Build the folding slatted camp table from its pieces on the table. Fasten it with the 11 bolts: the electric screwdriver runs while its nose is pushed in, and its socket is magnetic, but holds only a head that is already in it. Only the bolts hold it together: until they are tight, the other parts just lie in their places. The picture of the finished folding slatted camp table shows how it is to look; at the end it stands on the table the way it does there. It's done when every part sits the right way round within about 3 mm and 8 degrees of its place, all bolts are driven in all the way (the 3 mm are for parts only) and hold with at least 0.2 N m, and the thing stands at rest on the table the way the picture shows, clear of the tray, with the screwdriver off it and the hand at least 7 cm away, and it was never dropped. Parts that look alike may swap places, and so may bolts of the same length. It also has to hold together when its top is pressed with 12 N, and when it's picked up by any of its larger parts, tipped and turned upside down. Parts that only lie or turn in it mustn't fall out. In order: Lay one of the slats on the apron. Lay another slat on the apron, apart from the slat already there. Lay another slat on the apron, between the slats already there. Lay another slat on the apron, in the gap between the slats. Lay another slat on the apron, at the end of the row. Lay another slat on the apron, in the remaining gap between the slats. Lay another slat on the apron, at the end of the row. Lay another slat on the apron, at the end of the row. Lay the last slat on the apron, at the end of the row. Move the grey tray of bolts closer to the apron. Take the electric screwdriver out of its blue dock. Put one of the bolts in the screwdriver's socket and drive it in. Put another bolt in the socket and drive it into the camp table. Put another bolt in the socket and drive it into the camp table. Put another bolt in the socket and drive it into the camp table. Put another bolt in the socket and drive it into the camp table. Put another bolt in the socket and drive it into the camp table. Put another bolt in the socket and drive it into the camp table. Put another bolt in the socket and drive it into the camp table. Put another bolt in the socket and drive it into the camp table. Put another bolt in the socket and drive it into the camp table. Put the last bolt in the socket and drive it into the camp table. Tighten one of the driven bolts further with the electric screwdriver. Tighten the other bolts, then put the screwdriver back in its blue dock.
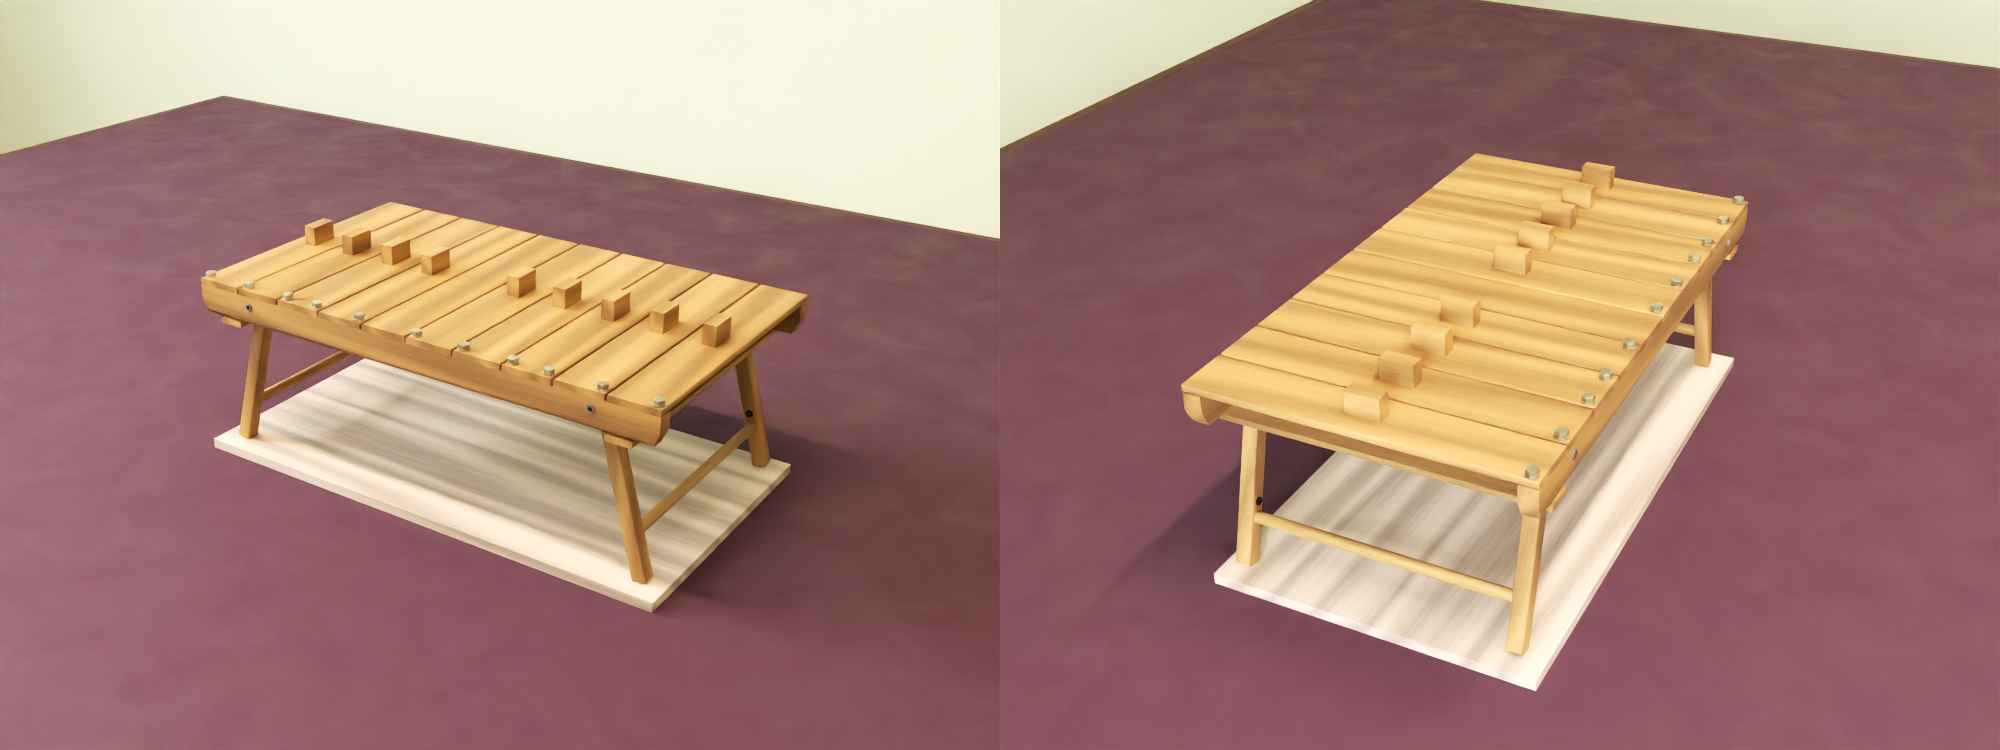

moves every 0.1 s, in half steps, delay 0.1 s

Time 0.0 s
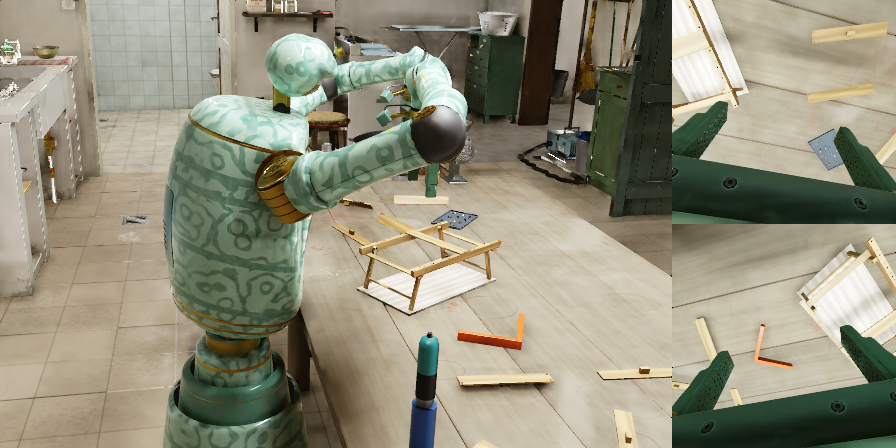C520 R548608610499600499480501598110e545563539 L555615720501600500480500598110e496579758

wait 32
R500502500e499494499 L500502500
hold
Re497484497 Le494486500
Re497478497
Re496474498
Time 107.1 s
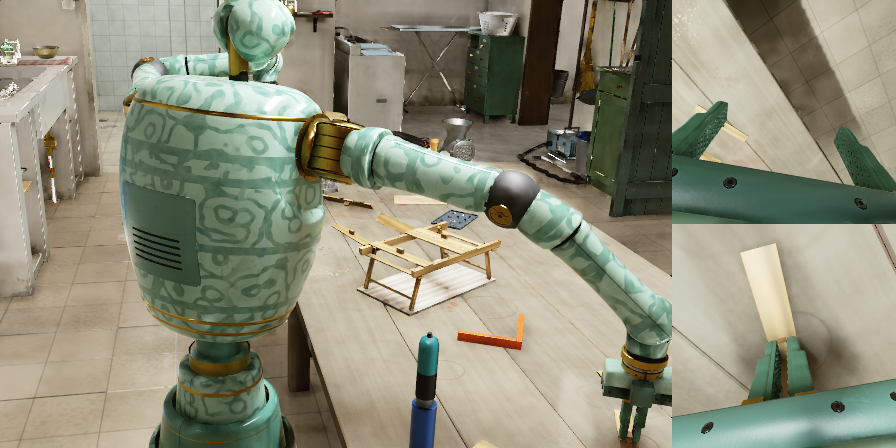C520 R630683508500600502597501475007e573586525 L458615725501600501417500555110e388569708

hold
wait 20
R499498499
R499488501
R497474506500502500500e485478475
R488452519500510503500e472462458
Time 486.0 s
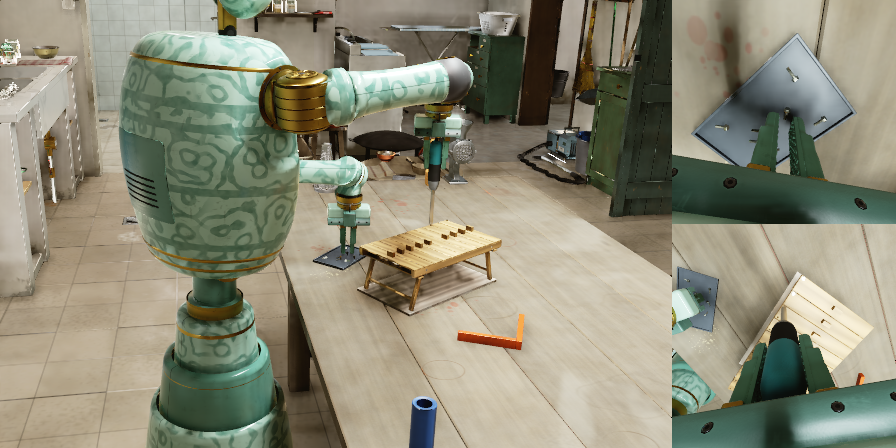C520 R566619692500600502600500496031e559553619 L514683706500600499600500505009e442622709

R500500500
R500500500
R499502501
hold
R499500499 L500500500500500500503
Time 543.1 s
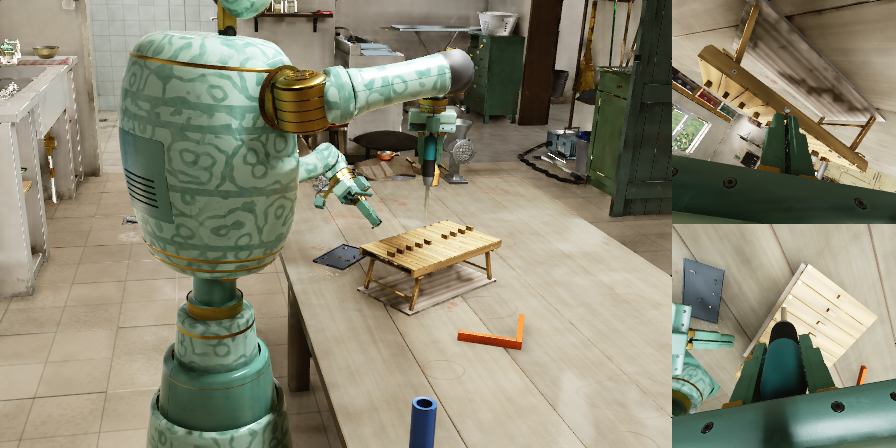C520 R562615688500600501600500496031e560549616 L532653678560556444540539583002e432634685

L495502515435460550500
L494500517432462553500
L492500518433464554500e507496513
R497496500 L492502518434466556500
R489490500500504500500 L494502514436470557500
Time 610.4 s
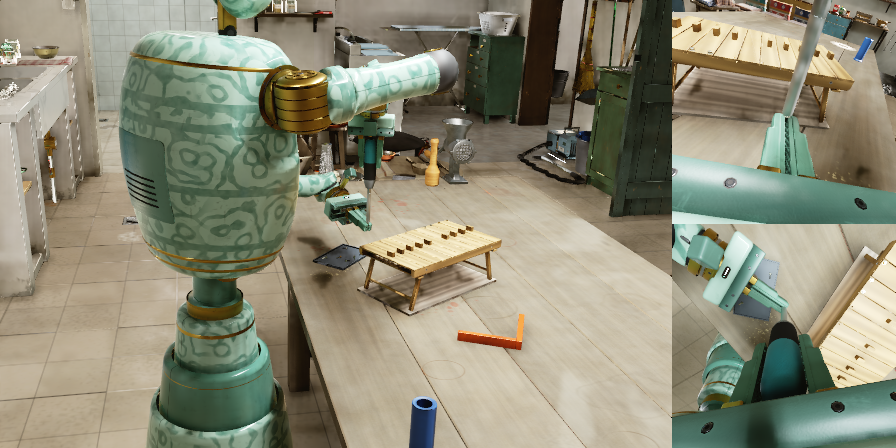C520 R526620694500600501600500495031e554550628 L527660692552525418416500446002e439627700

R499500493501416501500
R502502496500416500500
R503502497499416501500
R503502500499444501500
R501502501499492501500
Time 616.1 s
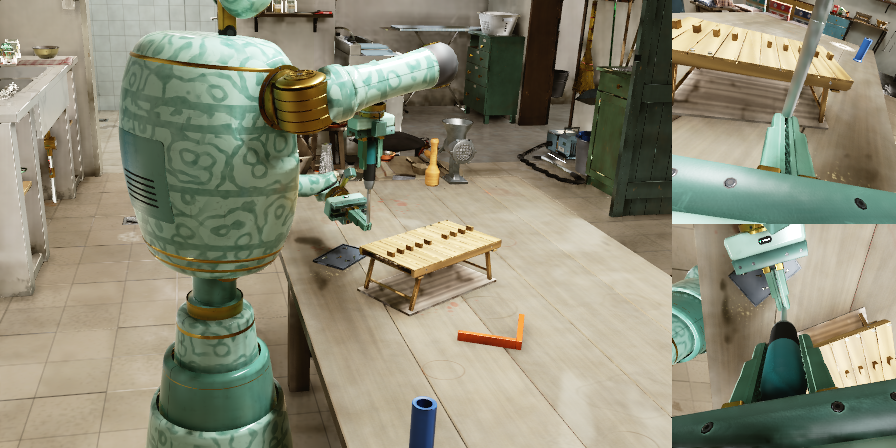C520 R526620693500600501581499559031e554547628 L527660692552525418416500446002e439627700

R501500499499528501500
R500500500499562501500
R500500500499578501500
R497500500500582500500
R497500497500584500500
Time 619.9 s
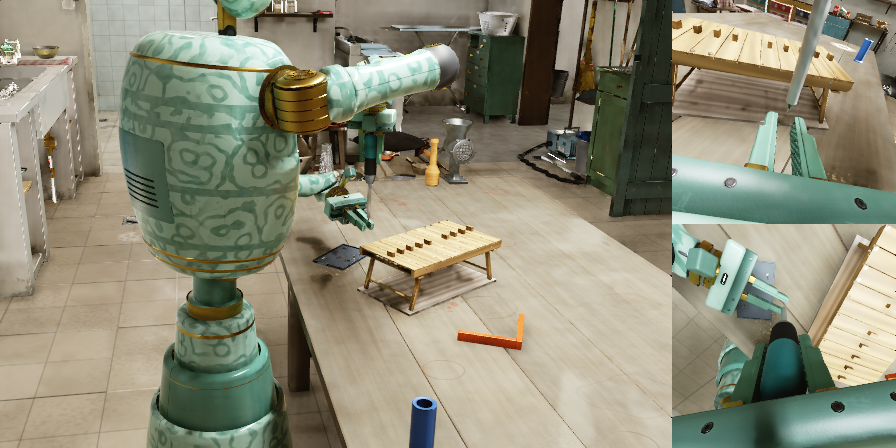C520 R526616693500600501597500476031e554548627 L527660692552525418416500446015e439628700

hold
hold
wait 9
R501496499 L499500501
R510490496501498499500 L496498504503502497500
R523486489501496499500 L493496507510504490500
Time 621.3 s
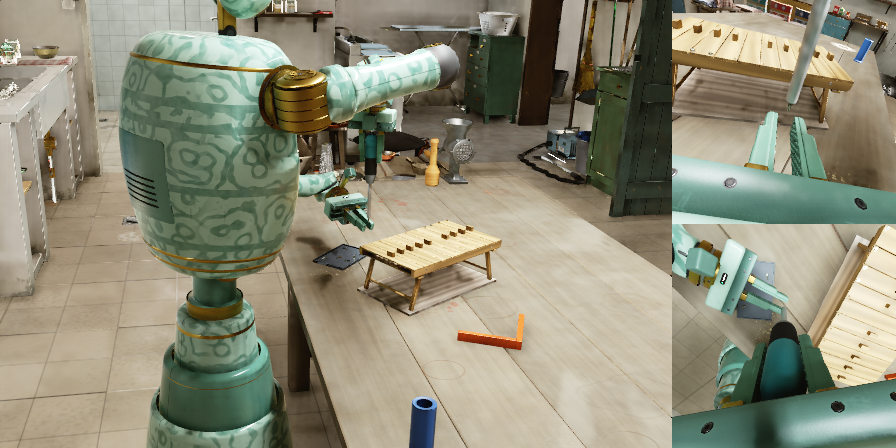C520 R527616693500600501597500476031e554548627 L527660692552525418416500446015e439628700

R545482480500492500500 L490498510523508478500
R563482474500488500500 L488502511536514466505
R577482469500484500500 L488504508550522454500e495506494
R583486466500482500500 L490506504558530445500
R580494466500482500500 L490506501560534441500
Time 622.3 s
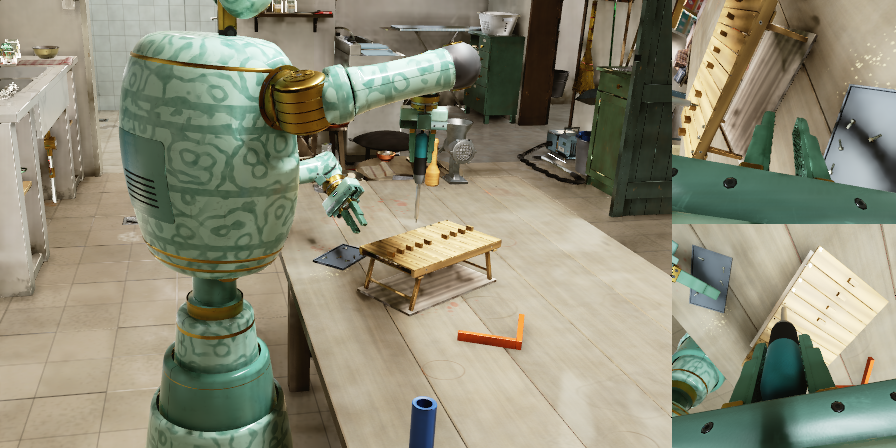C520 R556612682499600502600501496031e562545610 L522662696545555430448580530020e435630699

L489508502557556452500
L490508504554556455505
L491508503552560456500e500500497
L493506501551564458500
L493506501551568461500
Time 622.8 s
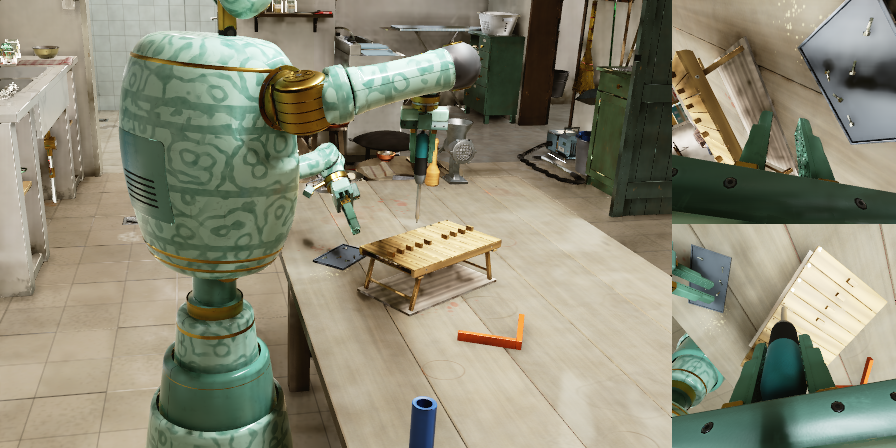C520 R556612682499600502600501496031e562545610 L520665696537572441511560579025e434630698

L491506503551570463500
L490506504548572466500
L490506504546574468500e501496507
L490506504542576472500
L490504504542578474500
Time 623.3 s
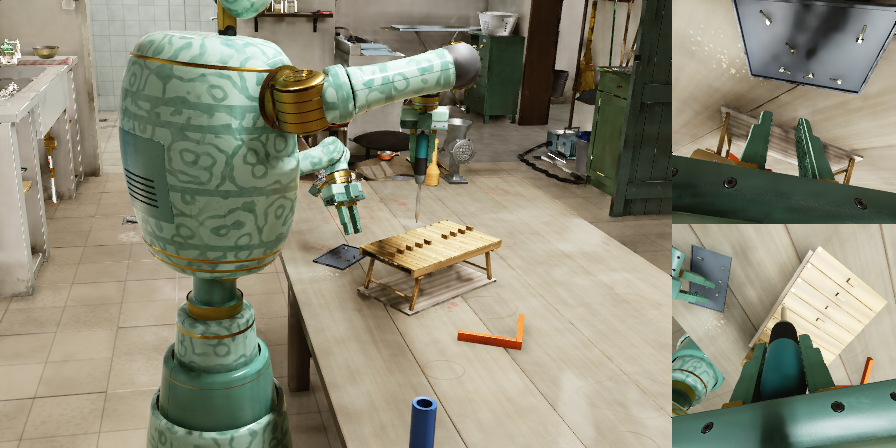C520 R556612682499600502600501496031e562545610 L517667697527585456575510565025e434630700

L490506507542580477500
L490506507537580481505e505494511
L491506505536584486500
L491506505534586487500
L490506507533586491500
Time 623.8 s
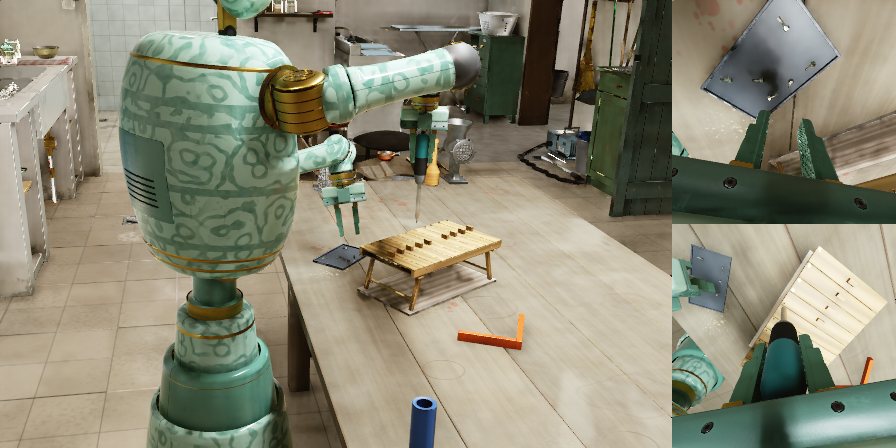C520 R556612682499600502600501496031e562545610 L515669699515595473598482492030e436628704

L490504507530586494500
L490504504527588497500e512490510
L490504504525588501500
L490504504523580504500
L490504504518568505500
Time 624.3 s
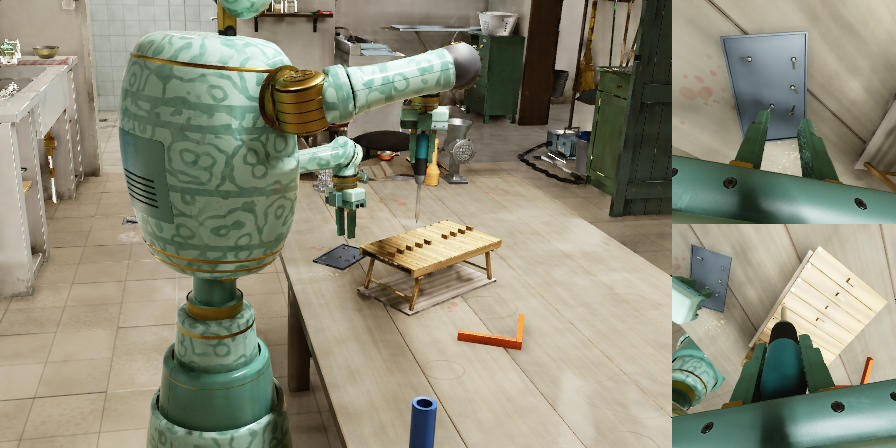C520 R556612682499600502600501496031e562545610 L512670701502600492559492420030e438624708

L493502501513548502500
L496502501507528502500
L497500500
L499498499500504500500
hold
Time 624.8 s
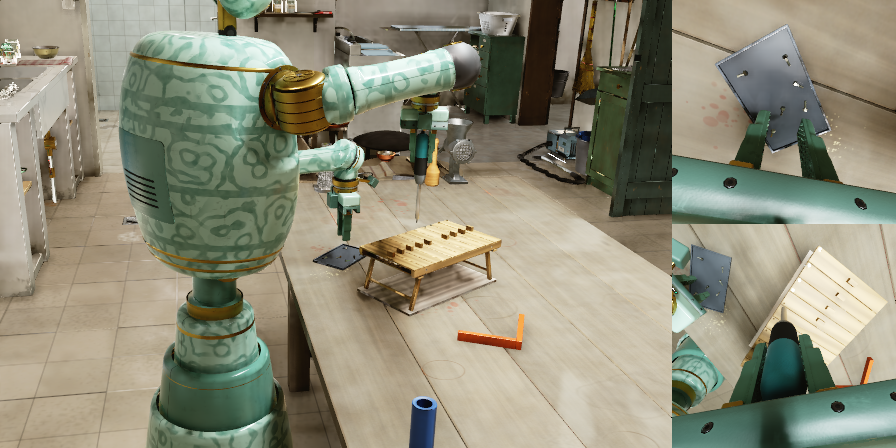C520 R556612682499600502600501496031e562545610 L511671702499600500531501405030e440623710

hold
L500500500500498500500
hold
hold
hold
hold
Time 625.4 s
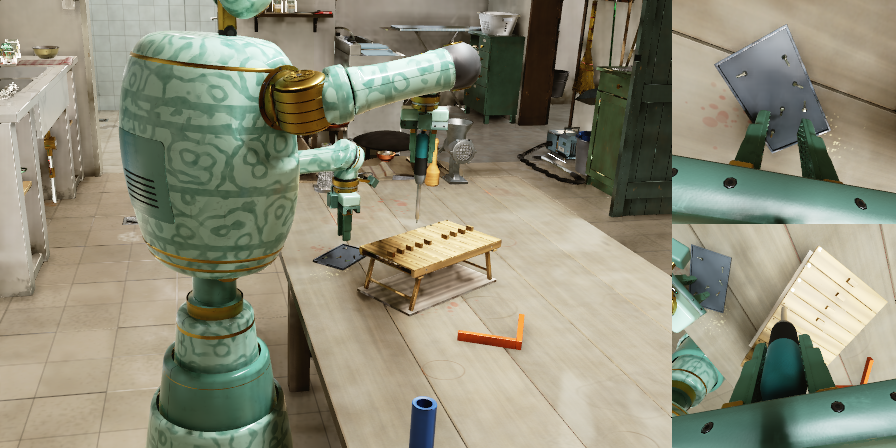C520 R556612682499600502600501496031e562545610 L511671702499600500531500405030e440623710

hold
hold
hold
hold
hold
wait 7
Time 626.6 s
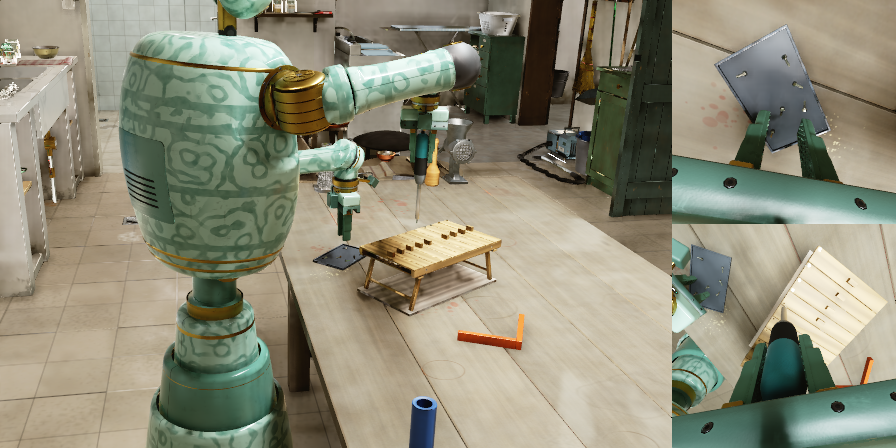C520 R556612682499600502600501496031e562545610 L511671702499600500531500405030e440623710

hold
hold
hold
hold
hold
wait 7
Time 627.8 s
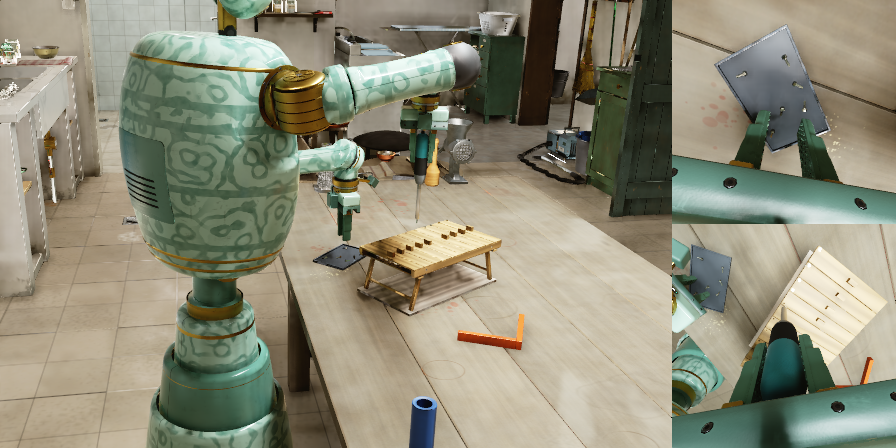C520 R556612682499600502600501496031e562545610 L511671702499600500531500405030e440623710

hold
hold
hold
hold
hold
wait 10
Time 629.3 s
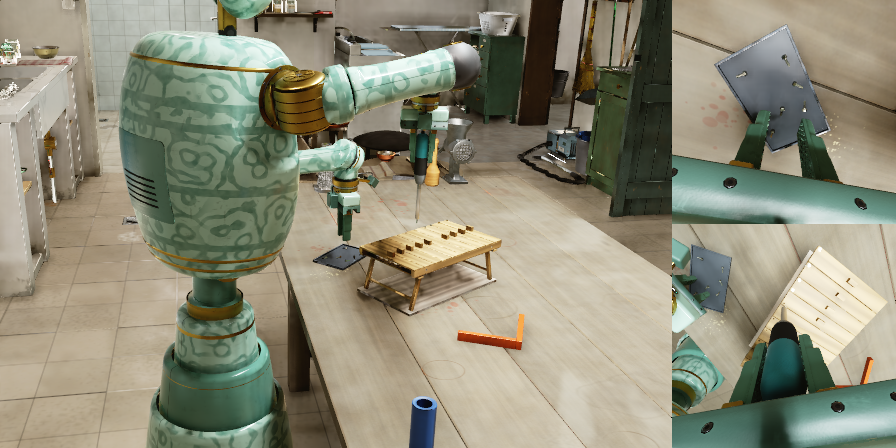C520 R556612682499600502600501496031e562545610 L511671702499600500531500405030e440623710

L496502498500500500495
R499500501 L490510495
R499504501 L483520494500502500495
R500508503 L479532492
R500512503 L479540492500502500495
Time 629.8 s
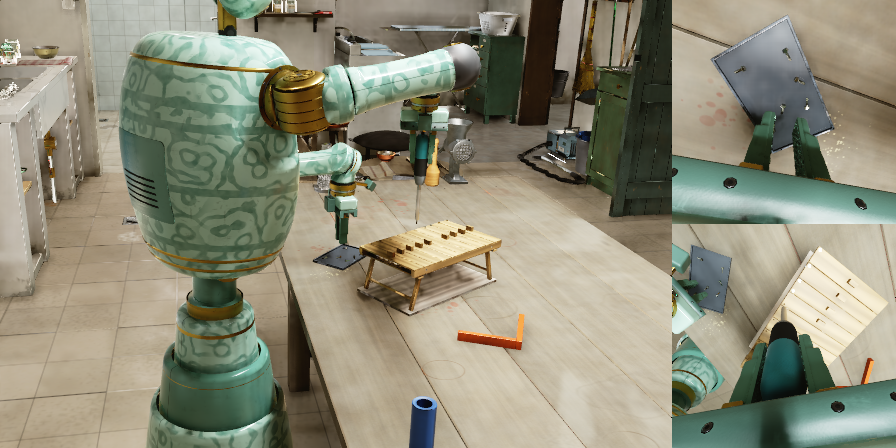C520 R556613683499600502600501496031e562546610 L509674701499600500530500405020e438624710

R499512501 L483540497
R500510500 L489534500500502500495
R500506500 L496522498
L499510499
L499502499
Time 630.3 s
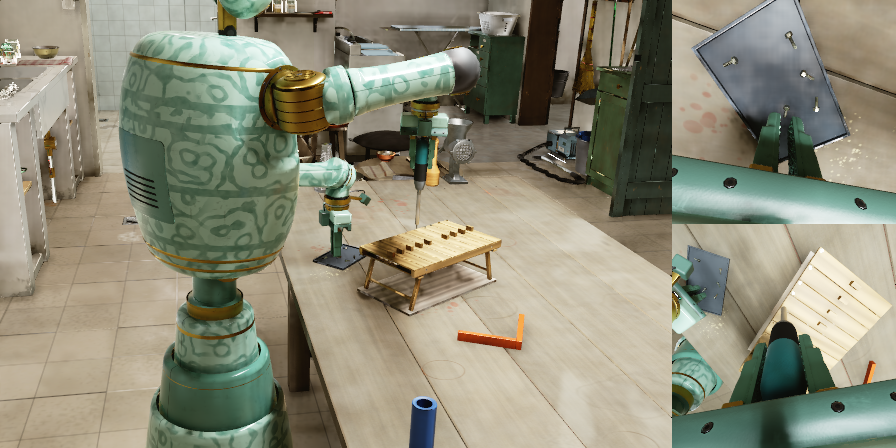C520 R557616683499600502600501496031e562548611 L506683700498600500529500404010e434626709

R499498499 L499500499
hold
L500498500500500500503
L500498500500500500503
L500498500500498500497
hold
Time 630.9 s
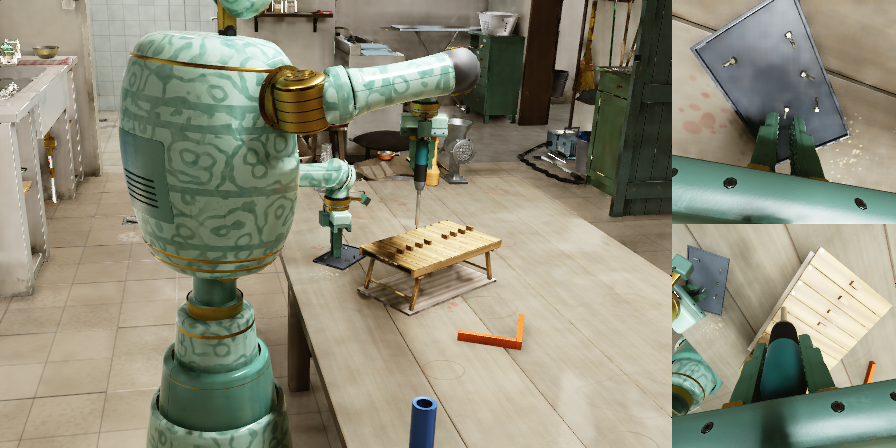C520 R557617683499600502600501496031e562548611 L506683700499600500529500404013e434626709

L499500499
R499500501
R499502501
R497502500
R497502500 L500498500500500500503
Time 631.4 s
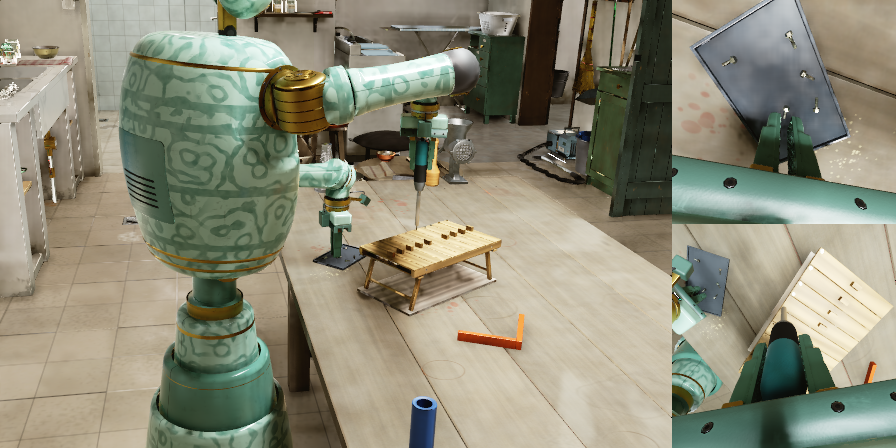C520 R557617683499600502600501496031e562548611 L506683700498600500530500405009e434626709

R497502497 L500498500500500500503
L500498500500500500496
R500502497500500500500
hold
R501500499
R503500500
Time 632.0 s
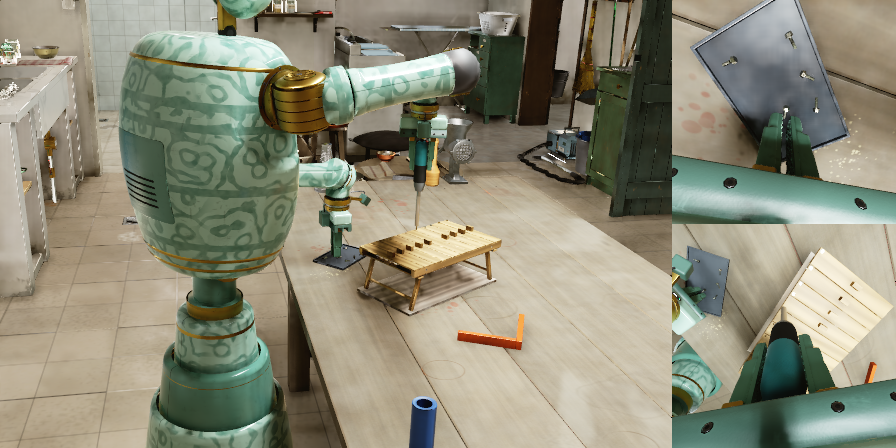C520 R556617683500600502600501496031e562548611 L506683700498600500530500405007e435626709

L499500499
R500500500
R497500500
hold
hold
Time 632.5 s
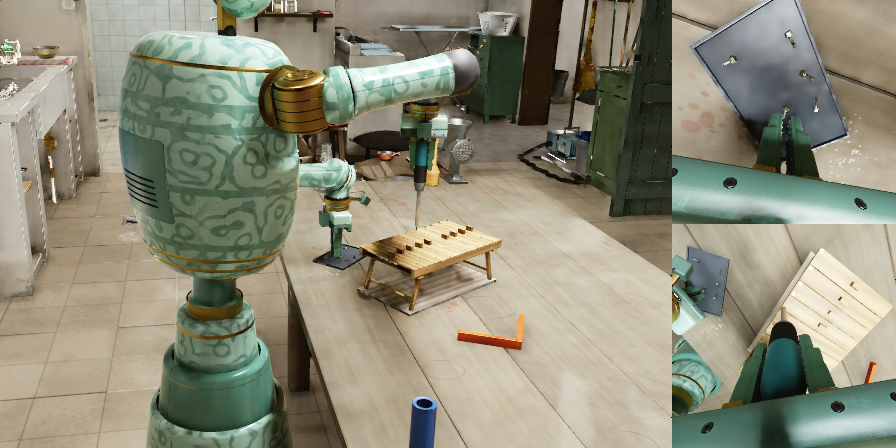C520 R557617683499600502600501496031e562548611 L506683700498600500530500405007e434626709

hold
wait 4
Le497504494
hold
hold
hold
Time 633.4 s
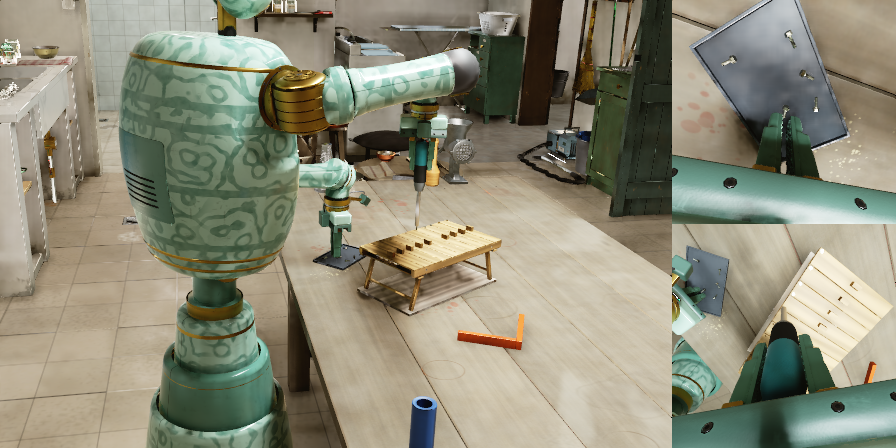C520 R556617683500600502600500496031e562548611 L506683700498600500530500405007e434626708

R501498499
R500496497
R499494499
hold
hold
hold
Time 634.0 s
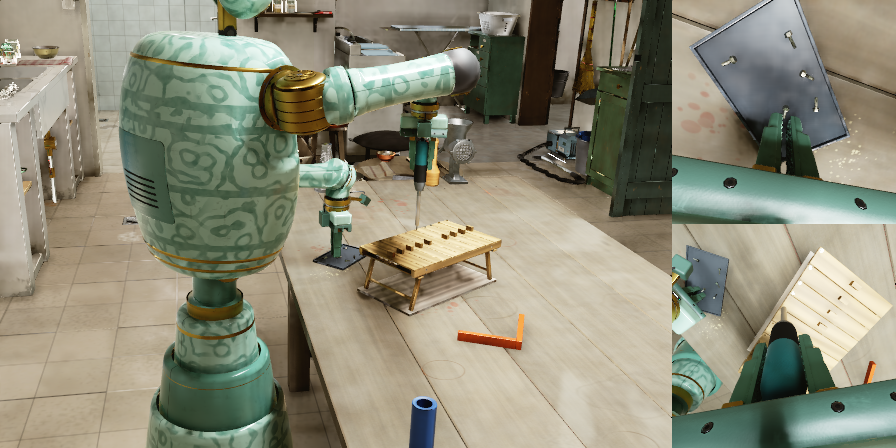C520 R557617683500600502600500496031e562548611 L506683700498600500530500405007e434626708

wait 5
R497498500
R497500500
hold
R497500497
R497502497
R500502497
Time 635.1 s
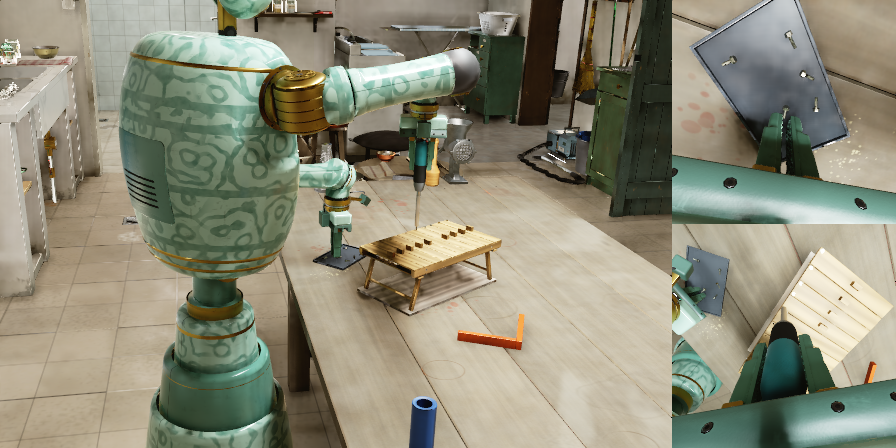C520 R556617683500600502600500496031e562548611 L506683700498600500530500405007e434626708

hold
R501502499
R503502500
R501502501
R499500501
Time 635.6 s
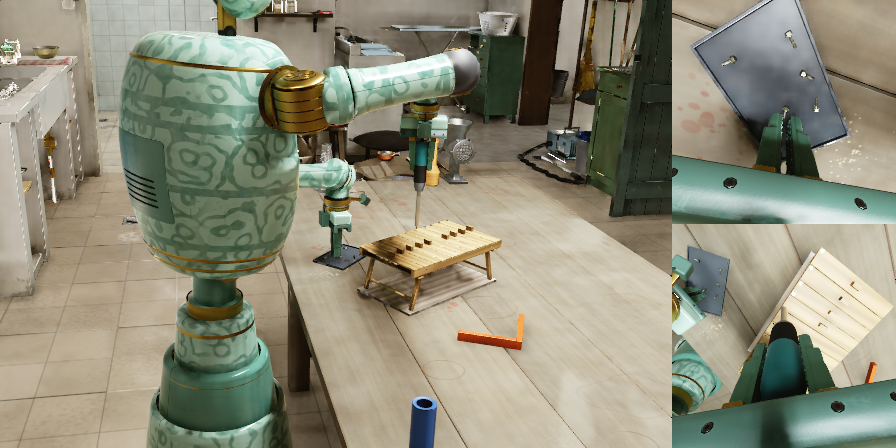C520 R557617683499600502600501496031e562548611 L506683700498600500530500405007e434626708

R496500501
hold
R496500498
R497500497
R500500497
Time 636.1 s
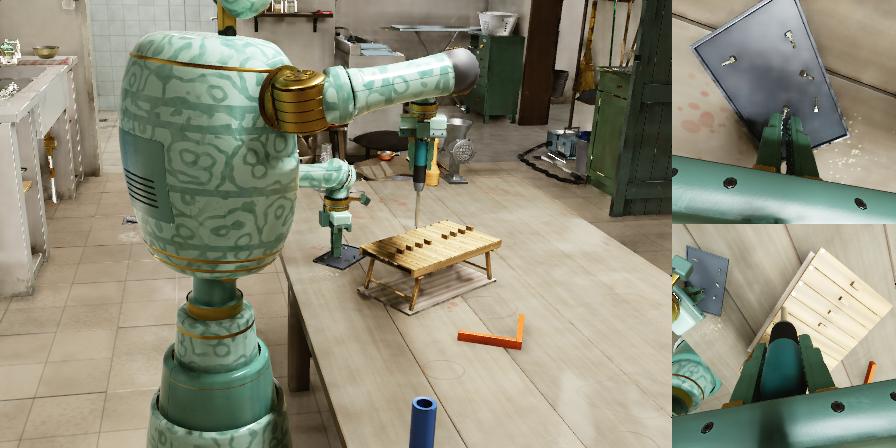C520 R556617683500600502600500496031e562548612 L506683700498600500530500405007e434626708

hold
R501500499
hold
R500500500
hold
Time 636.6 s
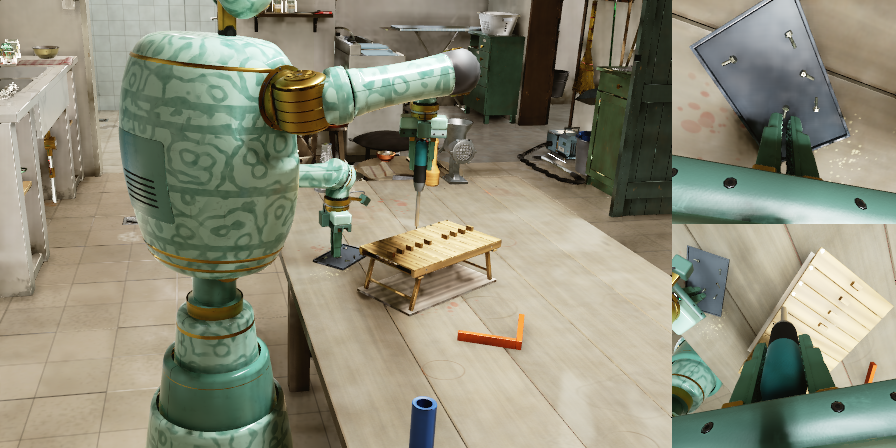C520 R556617683499600502600501496031e562548611 L506683700498600500530500405007e434626708

hold
hold
hold
Re501510499
hold
hold
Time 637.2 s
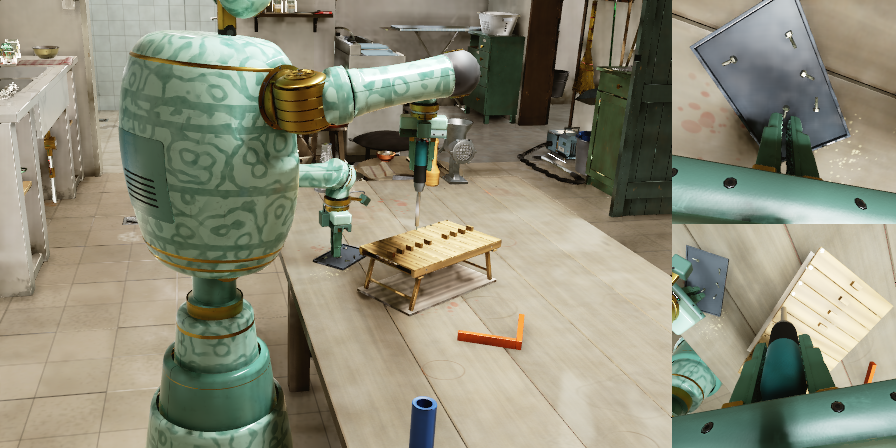C520 R556618683500600502600501496031e562549611 L506683700498600500530500405007e434626708

R497496500
R497494500
R499494499
R499494499
R499492499
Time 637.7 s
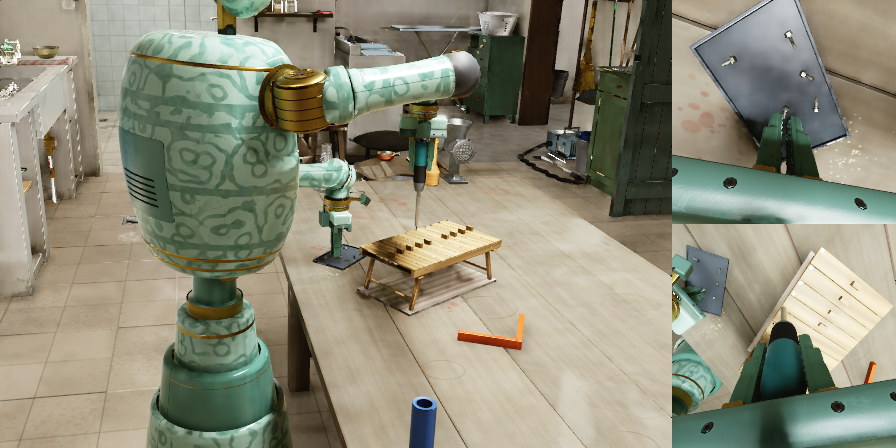C520 R556617683500600502600500496031e562549611 L506683700498600500530500405007e434626708

hold
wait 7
R500498500
R500500500
R499502501
R499502501
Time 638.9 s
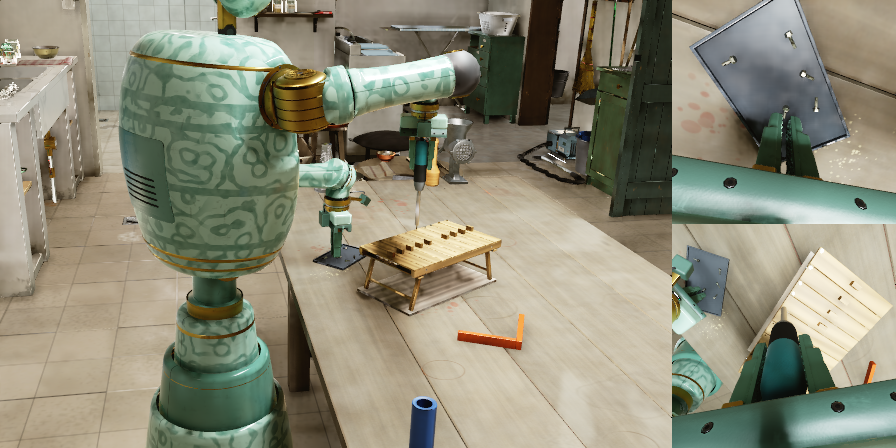C520 R556617683500600502600501496031e562549611 L506683700498600500530500405007e434626708

R497502500
R496502498
hold
R499498496
R500500497
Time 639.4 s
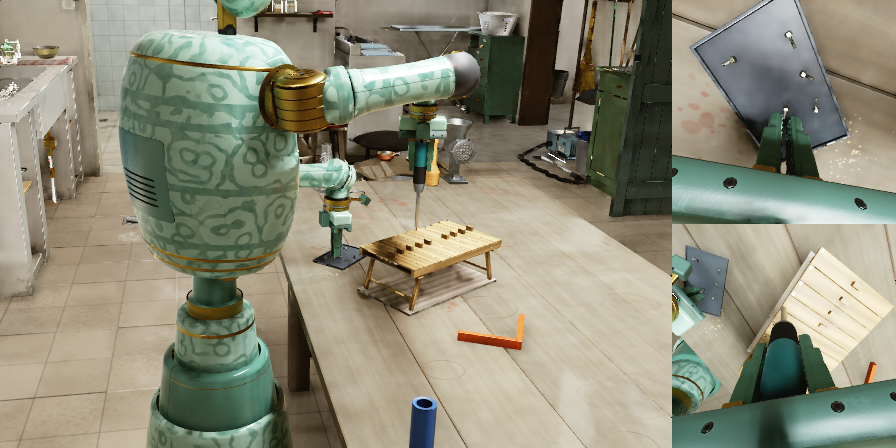C520 R556618683500600502600500496031e562550611 L506683700498600500530500405007e434626708

R503500497
R503500500
R501500501
R500500503
R497500503
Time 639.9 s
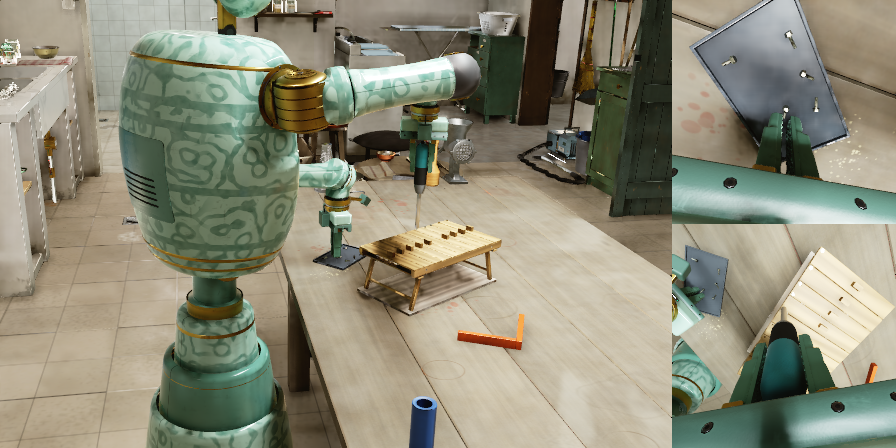C520 R557619683499600502600501496031e562550611 L506683700498600500530500405007e434626708

R496502501
R496502501
R496502498
hold
R499500496
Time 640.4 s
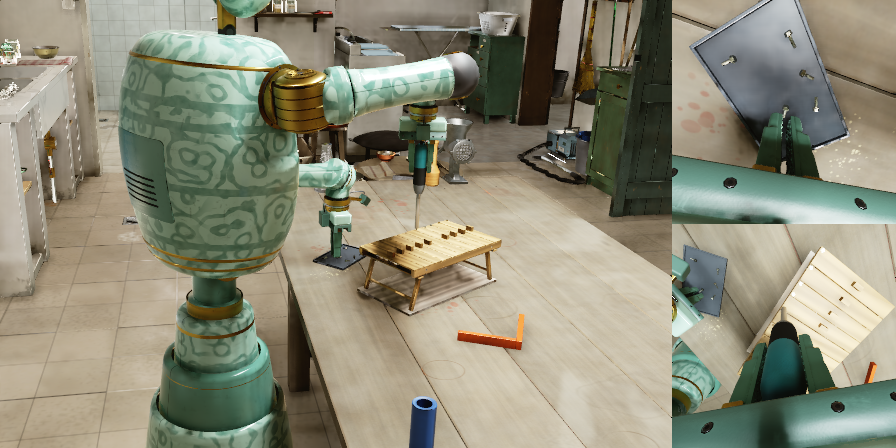C520 R556619683500600501600500496031e562550612 L506683700498600500530500405007e434626708

R500500497
hold
R500500500
hold
hold
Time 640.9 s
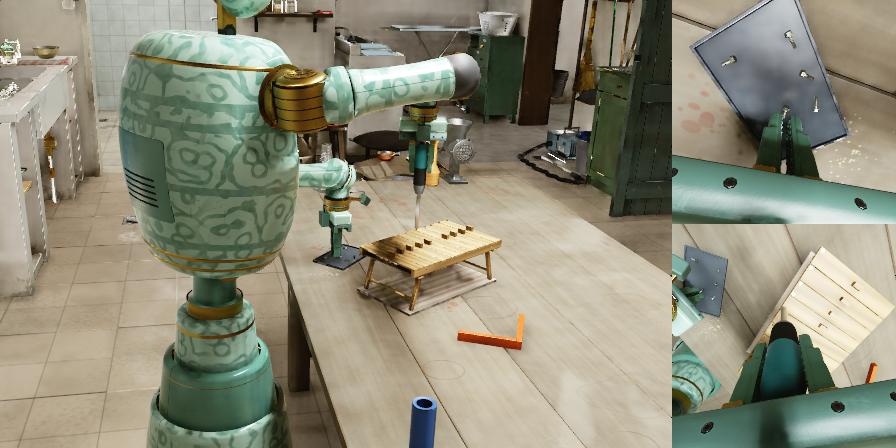C520 R556619683500600502600500496031e562550611 L506683700498600500530500405007e434626708

hold
R499500501
hold
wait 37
R499502499
R499506499
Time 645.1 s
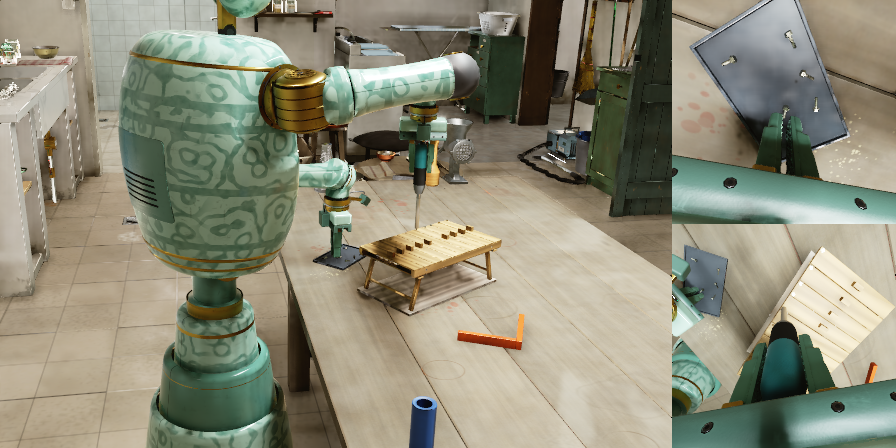C520 R556619683500600501600500496031e562550611 L506683700498600500530500405007e434626708

R499510499
hold
R500508500
hold
hold
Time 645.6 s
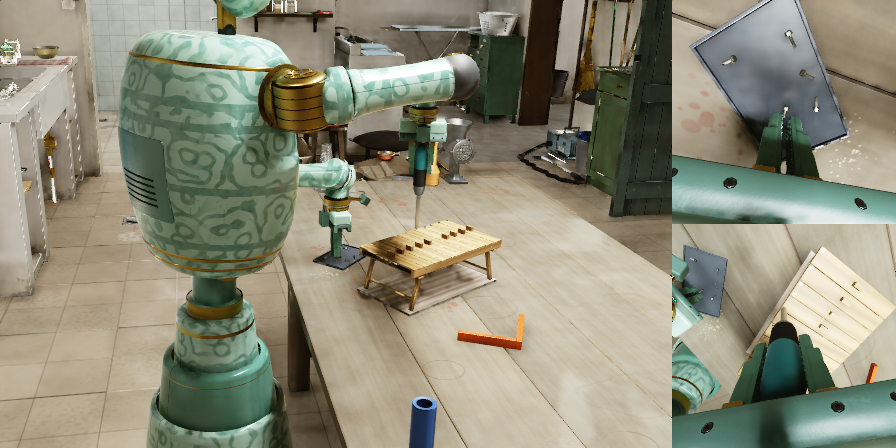C520 R556620683500600502600500496031e562551611 L506683700498600500530500405007e434626708

R499506499500500500500
hold
hold
hold
hold
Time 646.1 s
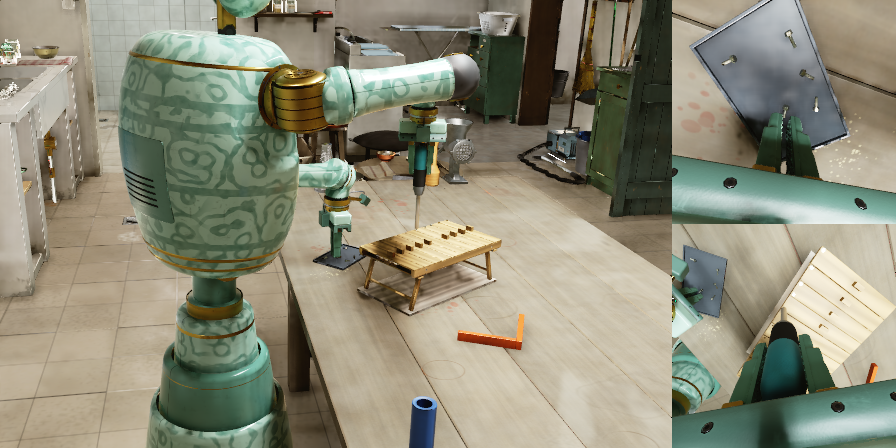C520 R556620683500600502600500496031e562551611 L506683700498600500530500405007e434626708

R501506499
R501508499
L501500501
L500502503
L500506503
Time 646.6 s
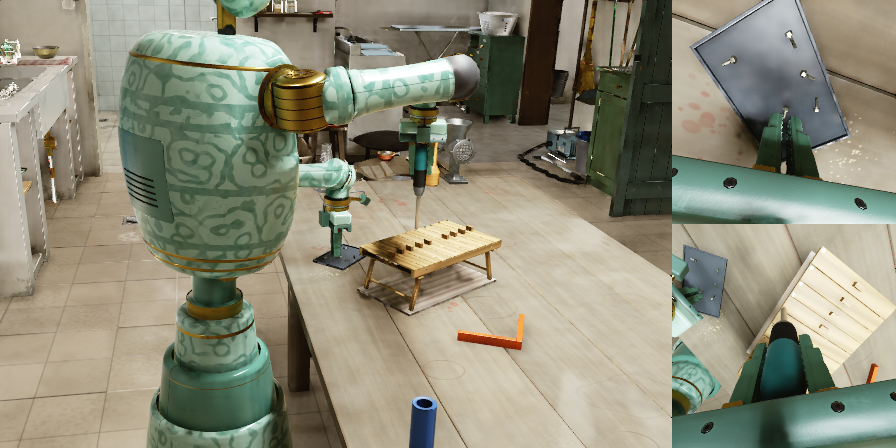C520 R556620683500600502600500496031e562551611 L506683700498600500530500405007e434626708

L501510501
R500508500 L503512500
L503510500
L500506500
hold
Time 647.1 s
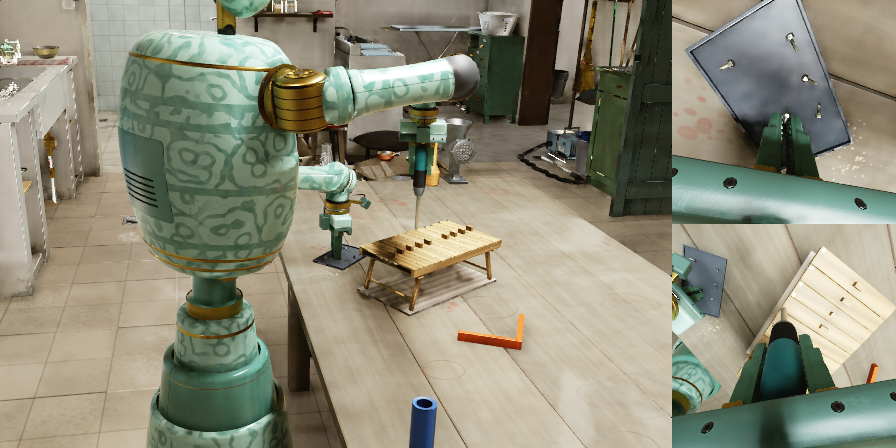C520 R556620683500600502600500496031e562551611 L506686700499600500530500405007e435626707

hold
R500508500
hold
hold
R501508499
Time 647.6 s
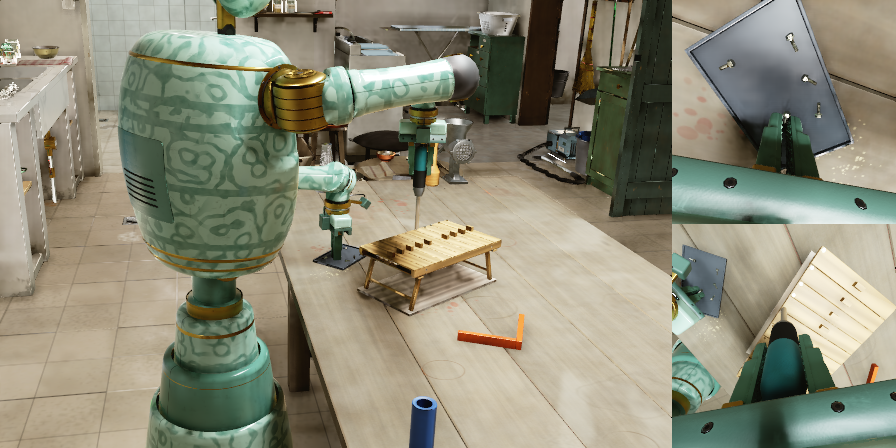C520 R556621683500600502600500496031e562551612 L506686700499600500530500405007e435626707

L500504500500500500497
hold
hold
R500508500 L499500501
L497492500
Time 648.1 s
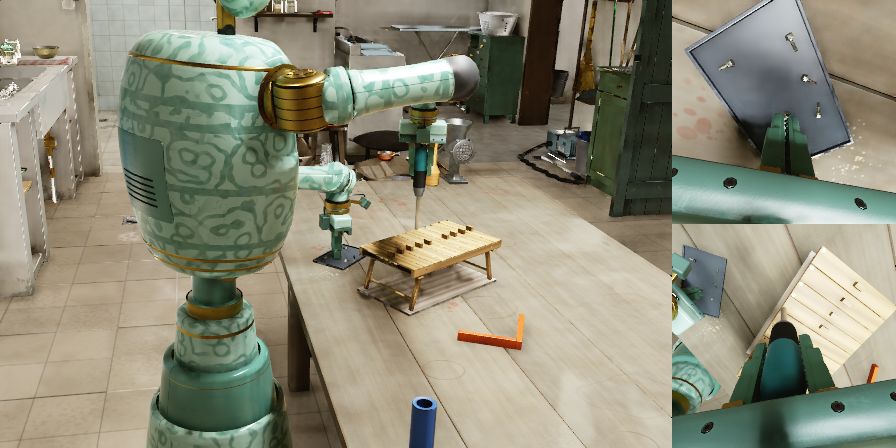C520 R556621683500600502600500496031e562551611 L507686700499600500530500405002e435626707

L499474496500502497500
L506454489499506493500
L518440478496510487500
L531428463494516479500
L540426446493522469500e497506497
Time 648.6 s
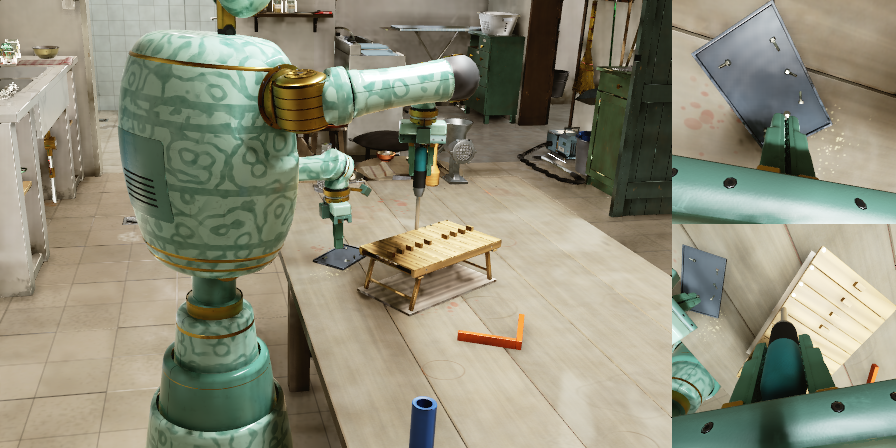C520 R556621683500600502600500496031e562551612 L509675697507600498524497403002e434626709

R499508499 L549432432493526460500
L556438423493530454500
L558446418496532452500
R501508499 L556456420497530450500e494514479
L557462417500530448500
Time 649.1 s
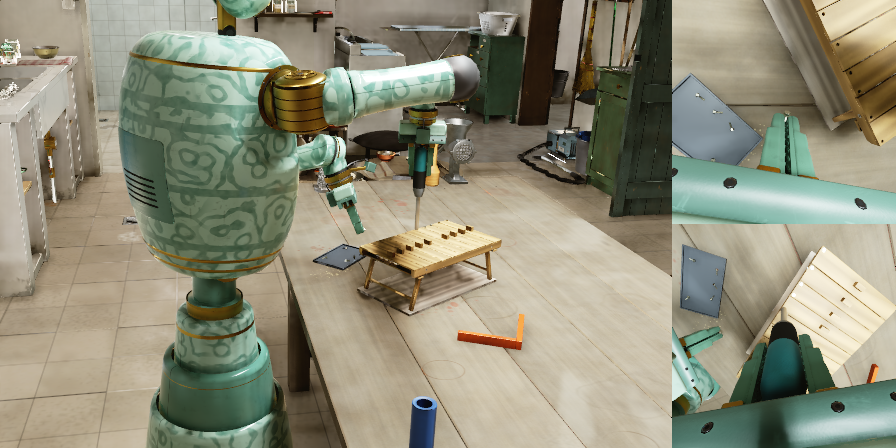C520 R556621683500600502600500496031e562551611 L523658678542590488495489401002e433627707

L553472423502526449500
L549482432503522453500
L539496447501518463500e492508480
L525510460501512475500
L514516476500506486500
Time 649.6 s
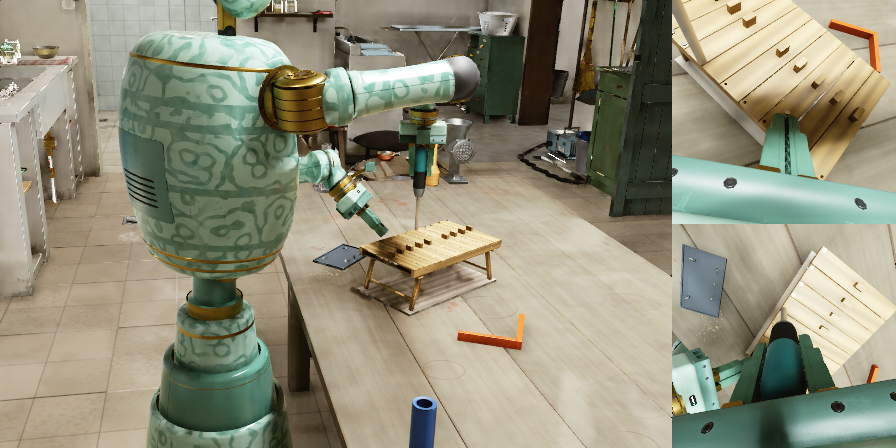C520 R556621683500600502600500496031e562552611 L536653661570568478472498404002e432630702

R500508500 L507516488
L504512496
L501508499
hold
hold
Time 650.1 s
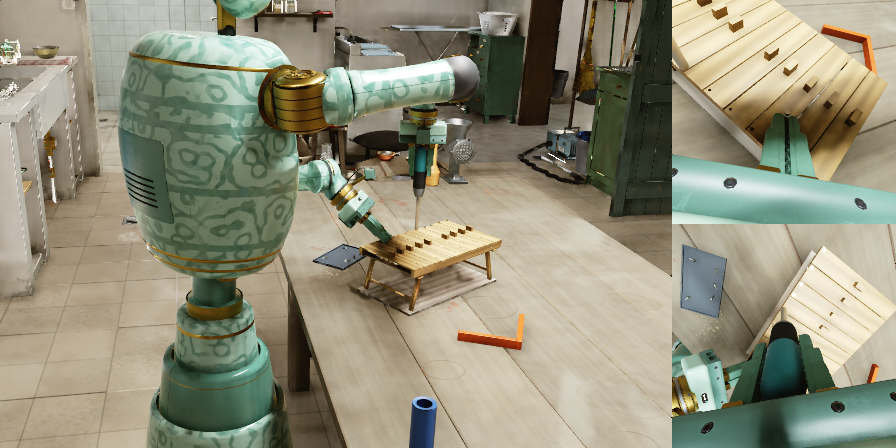C520 R556621683500600502600500496031e562552612 L538655658572565477470500405002e432631700

hold
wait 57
R499506499
R499502499
R499494499
R499486499
